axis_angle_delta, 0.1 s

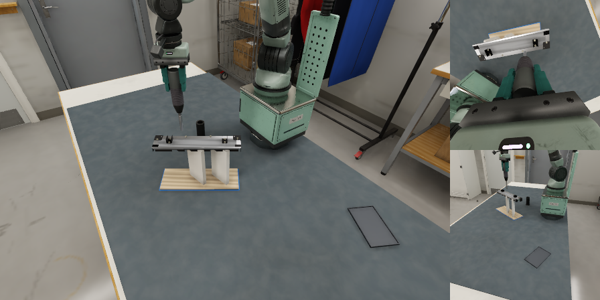R 445 8 1146, 0 0 -100, 84 -55 0, 37. Camera 703 676 1482, -42 -64 -65, -84 55 0

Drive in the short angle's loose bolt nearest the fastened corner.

position: -0.7 0.4 -0.2; rotation: 0.47 0.84 -0.28 0.2; gripper: 2.7
